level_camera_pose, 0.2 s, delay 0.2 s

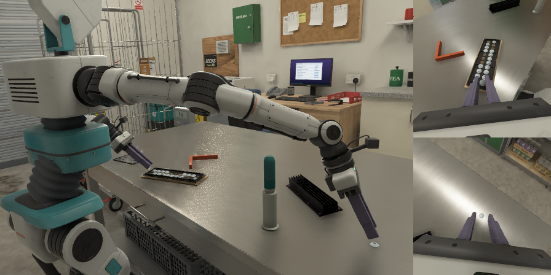R 373 425 692, 40 90 -16, -36 0 -93, 36. L -269 420 1258, 70 71 -7, -9 0 -100, 18. Base. Camera 472, -1 25 97, 100 6 0
R593606423540590484464500407036 L433605564570571493491500400018 B500500500

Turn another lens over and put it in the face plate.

L435608564570571493491500400013
